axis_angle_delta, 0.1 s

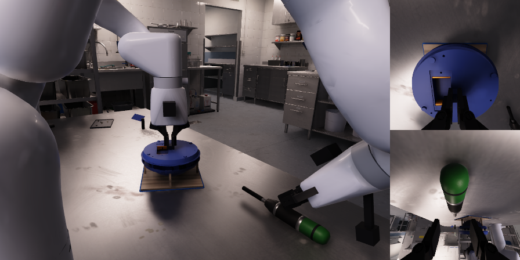R 510 -362 77, 0 70 -72, -100 0 -1, 52. L 400 -23 113, 1 -1 -100, 89 -45 1, 7. Camera 101 -587 343, 54 79 -30, 83 -56 1

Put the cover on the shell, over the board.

right position: 0.0 0.0 0.0; rotation: 1.00 -0.07 0.00 0.1
left position: 0.0 0.1 -0.5; gripper: 0.0
